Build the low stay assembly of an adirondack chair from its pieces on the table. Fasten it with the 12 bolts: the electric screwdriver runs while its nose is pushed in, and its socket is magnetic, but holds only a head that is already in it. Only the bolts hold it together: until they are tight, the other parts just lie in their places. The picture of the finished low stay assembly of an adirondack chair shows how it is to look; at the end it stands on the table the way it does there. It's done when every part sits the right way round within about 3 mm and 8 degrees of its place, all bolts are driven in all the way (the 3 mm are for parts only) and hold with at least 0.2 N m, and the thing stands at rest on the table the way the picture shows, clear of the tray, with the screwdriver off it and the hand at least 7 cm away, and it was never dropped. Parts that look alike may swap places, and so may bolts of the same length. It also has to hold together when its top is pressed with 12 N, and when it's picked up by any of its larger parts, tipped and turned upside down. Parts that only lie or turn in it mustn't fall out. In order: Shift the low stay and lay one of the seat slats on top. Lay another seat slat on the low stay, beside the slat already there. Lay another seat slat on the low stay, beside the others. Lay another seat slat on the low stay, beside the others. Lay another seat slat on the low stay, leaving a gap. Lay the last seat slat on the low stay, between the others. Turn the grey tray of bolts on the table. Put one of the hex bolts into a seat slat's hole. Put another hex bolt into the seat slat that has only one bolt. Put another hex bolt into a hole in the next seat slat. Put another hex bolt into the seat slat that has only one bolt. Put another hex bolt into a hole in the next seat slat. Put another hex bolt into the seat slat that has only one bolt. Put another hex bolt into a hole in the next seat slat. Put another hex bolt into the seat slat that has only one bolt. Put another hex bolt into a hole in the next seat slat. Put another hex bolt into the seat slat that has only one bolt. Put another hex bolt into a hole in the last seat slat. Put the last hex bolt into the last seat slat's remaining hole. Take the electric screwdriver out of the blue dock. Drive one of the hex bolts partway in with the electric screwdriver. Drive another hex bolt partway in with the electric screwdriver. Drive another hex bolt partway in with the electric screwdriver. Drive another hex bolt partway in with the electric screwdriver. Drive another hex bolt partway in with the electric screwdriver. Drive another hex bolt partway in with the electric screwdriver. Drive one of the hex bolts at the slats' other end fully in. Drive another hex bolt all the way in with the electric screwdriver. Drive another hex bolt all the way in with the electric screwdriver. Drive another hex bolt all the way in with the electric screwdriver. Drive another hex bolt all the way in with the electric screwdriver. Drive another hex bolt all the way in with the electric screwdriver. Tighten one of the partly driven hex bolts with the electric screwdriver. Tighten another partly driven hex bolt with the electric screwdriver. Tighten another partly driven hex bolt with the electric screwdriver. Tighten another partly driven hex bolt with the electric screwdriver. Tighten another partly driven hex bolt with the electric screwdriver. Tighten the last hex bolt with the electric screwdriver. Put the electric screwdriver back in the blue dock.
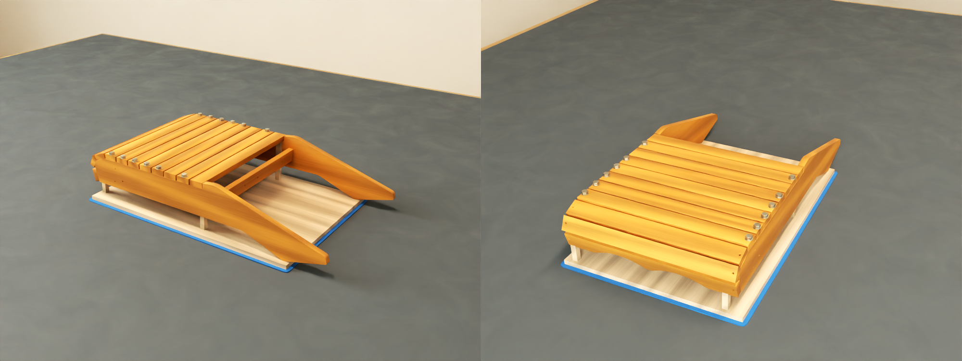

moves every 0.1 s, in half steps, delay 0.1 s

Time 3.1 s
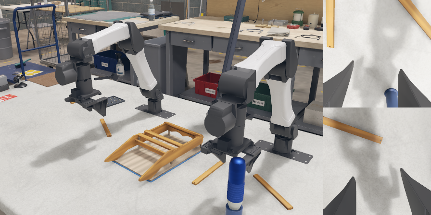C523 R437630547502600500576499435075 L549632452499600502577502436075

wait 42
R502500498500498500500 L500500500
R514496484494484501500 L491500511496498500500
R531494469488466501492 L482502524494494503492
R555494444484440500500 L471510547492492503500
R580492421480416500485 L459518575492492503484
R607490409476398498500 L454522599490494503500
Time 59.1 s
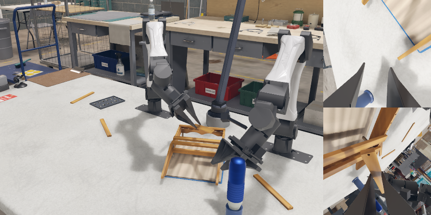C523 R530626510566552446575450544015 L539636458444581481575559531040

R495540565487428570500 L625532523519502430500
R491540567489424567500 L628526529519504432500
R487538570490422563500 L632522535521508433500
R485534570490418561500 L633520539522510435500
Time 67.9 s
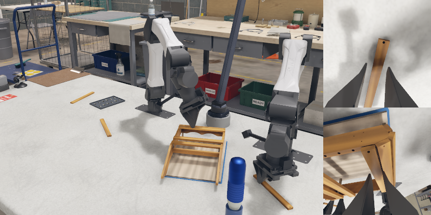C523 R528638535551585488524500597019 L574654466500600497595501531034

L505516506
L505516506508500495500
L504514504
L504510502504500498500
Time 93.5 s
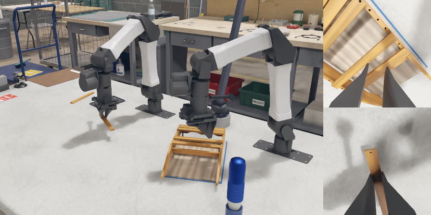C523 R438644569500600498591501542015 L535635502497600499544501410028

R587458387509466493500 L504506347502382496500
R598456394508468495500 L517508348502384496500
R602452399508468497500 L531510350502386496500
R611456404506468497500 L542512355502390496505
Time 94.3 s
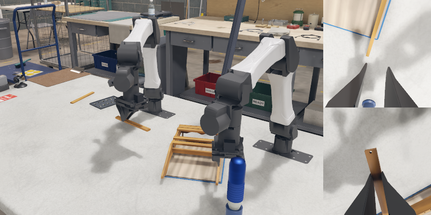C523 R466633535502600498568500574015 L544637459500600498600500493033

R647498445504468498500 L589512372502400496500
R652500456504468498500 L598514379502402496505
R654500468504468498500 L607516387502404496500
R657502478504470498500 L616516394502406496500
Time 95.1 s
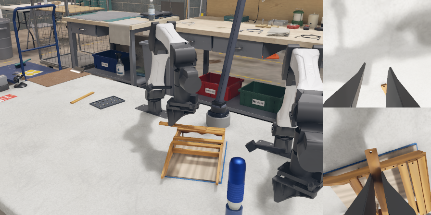C523 R509632524504600499536500593015 L574640426502600499568500573038

R609522501500482496500 L644516437504416496500
R576528500500488496500 L639516448504422496504
R541534504502494500500 L626516457504432498500
R519534504504498500500 L599514470504448498500
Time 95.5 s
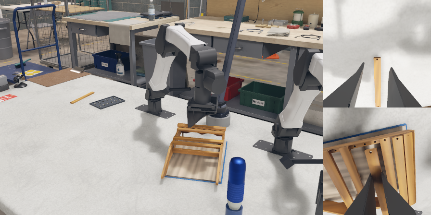C523 R524634525504600500525499597015 L595641417503600500536499593042

R506532503504502502500 L566512481
L539510490
hold
L510506495502494498503
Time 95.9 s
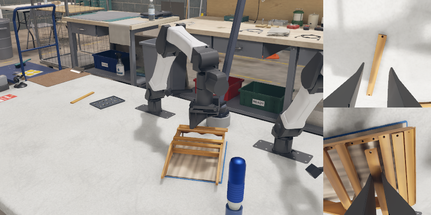C523 R525635525504600499524500597015 L605642414503600500520499598042

L506506495502496498500
L504506496502496498494
hold
hold
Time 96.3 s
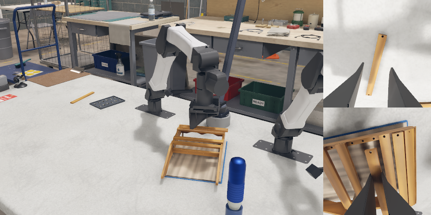C523 R525635525504600499524500597015 L605642414503600500519499598039

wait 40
R502522504 L510514497502500498500
R500526500504502500500 L520530498502502498500
R498532498 L534550497502504498497
R496540498504500500500 L548568495502506498507
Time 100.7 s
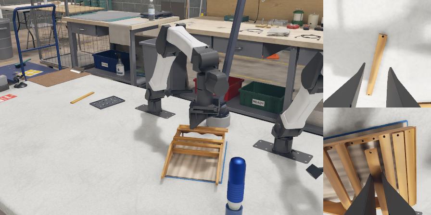C523 R525636525505600499524500597015 L606642414503600500519500598039

R496544498 L558584498
R496542500 L560590500506504497500
R494528501 L552582499506502497500
R492504501498500496500 L540566500506502497500
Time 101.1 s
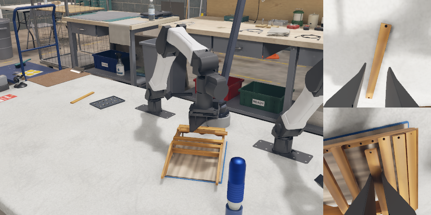C523 R525639525504600500525499597015 L612650414503600501519499598036

R490486501493500495500 L528552501506502497503
R488482503 L519540506
R486482505 L513532509506502499495
R487484507
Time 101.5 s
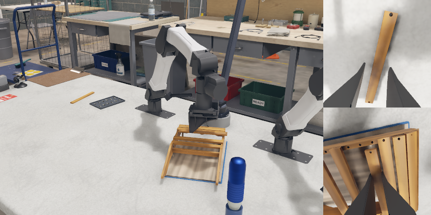C523 R524639526505600499525500597015 L615655413503600501520498598039

R488492505498498496500 L509526511
R490512503502498500500
R490524501504498502500
R492524499504498502500 L509526511
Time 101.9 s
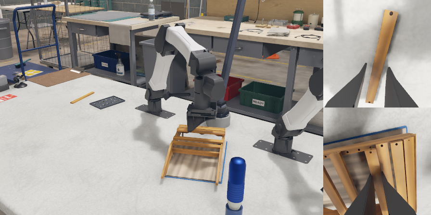C523 R523639527504600500525499597015 L616655413503600501520499598034

hold
R492522501
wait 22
L507524509506500499476
R496514496504500504500
R499506492504504504500
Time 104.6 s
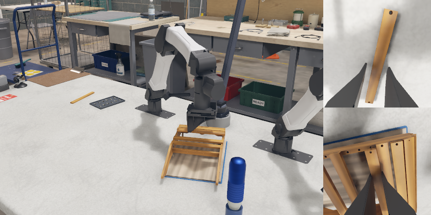C523 R523639527504600500525499597015 L616655413503600501520498598026

R503502488
R507500485502504504500
R503494486496502502500 L507524509506500499494
R491486493492500499500
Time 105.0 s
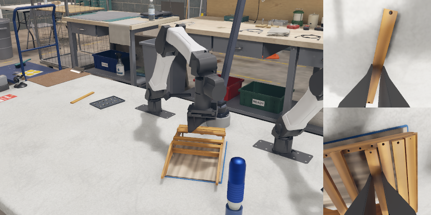C523 R523639525504600500525499597015 L616655413503600501520498598015

R486484499492500499500
R484484502
R482484504
R482486506
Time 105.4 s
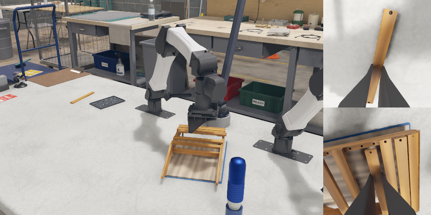C523 R523639525504600499525500597015 L616655413503600501520498598015

R484500504498500500500
R488518503504500502500
R490524499504498504500
hold
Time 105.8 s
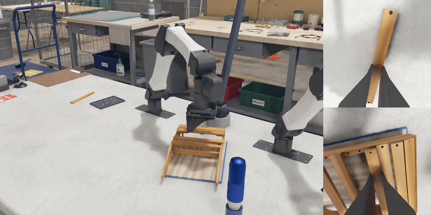C523 R522640527504600500525499597015 L616655413503600501520498598015

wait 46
R492520499504500502514
R494512499502500502504
R498500500502500500500 L507524509
R503496508504502498500
hold
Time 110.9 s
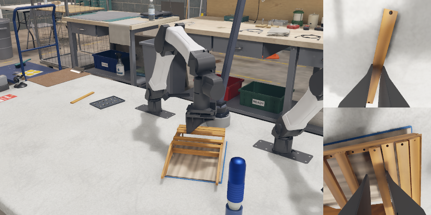C523 R522639525504600498525501597029 L616655413503600501520498598015

R504486504498500496500
R504470500493502495500 L507522509
R504464500491502493500 L509500505502500498500
R504460500 L508466497496500496500
R504454500489506493500 L489442487490502501500
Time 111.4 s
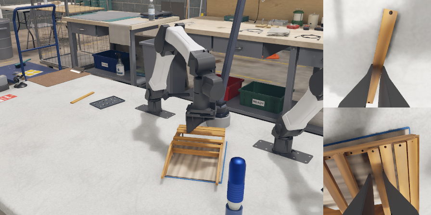C523 R522639526504600499525500597019 L616655413503600501520498598015

R504450498491510491500 L460424478483502508500
R511448489488522485500 L424412464469506515500
R522446476483534476505 L392410449454510523500
R530442461478550464500 L372416447447516528500
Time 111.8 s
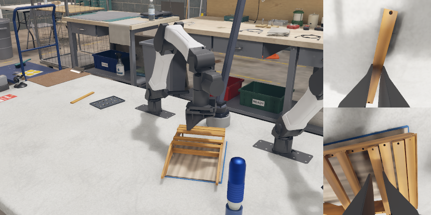C523 R522636526505600497527502596019 L614652412502600499521500598015

R535440448475566454500 L371432455449516527500
R536446440474576446500 L384450464457516529500
R536456436476582442500 L398458468460514526500
R534460434478582440500 L391454475459516528500
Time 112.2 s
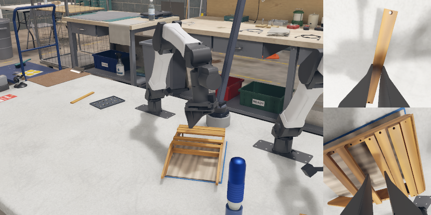C523 R525633522516598489547502588024 L598643408492598480528521594015

R534462436482580438500 L370442487455522533500
R530462439483576435500 L347428501450528537500
R530460439485574433500 L334416513446534542500
R528452435483570431500 L334412527446536546500
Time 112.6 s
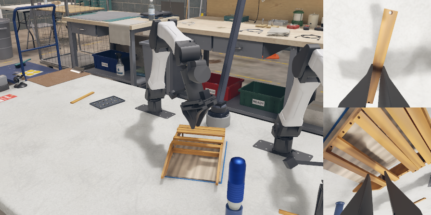C523 R527630514531591473575495566024 L583641408479593469533537587015

R525444433483568427505 L339412541449538547500
R521440433482564425500 L349416558453540549500
R518436436484562423500 L357418573455542549500
R512434440484558421500 L366420582457544549500
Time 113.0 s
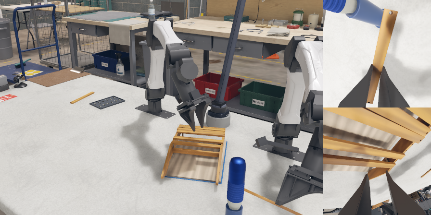C523 R529628507542580457588476542029 L562633414458580457538559572015

R509432447484554419500 L372420589459544548500
R505428453484548419500 L374422587461546550500
R500424460484544417500 L374424587461546550500
R497420466483538415500 L376430589465548550500
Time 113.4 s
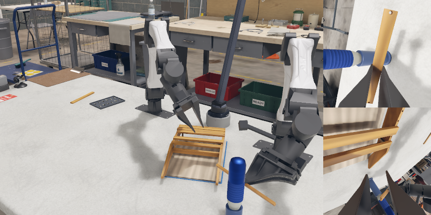C523 R528625501551564442585450519029 L545626427436563457538575554015

R489418475483534413505 L379432597467550550500
R485418489483528411500 L388432608469552549500
R480416502483524411500 L399430617469554547500
R476414521483516411500 L412430628471554547500
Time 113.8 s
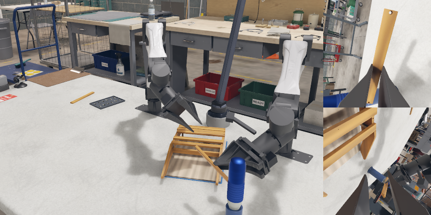C523 R525621498557544431566425506034 L528622440417546467533587537015

R474410537481510411500 L425430634473554547500
R470420557485504413500 L438434643475556547500
R467438574489500415504 L449438650476556545500
R469452586494496424500 L462440657478558544500
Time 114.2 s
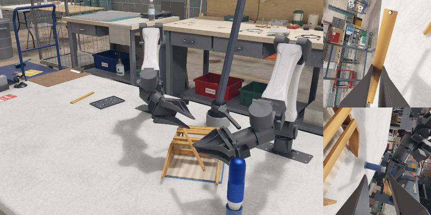C523 R521619502561522423535406501034 L516617457405528485524595521015

R473460587497492434500 L476442661478558542500
R477476573499494452500 L490446662478558542500
R483498550503496470500 L504450660480556540500
R487508531506498483500 L513468647483550534500
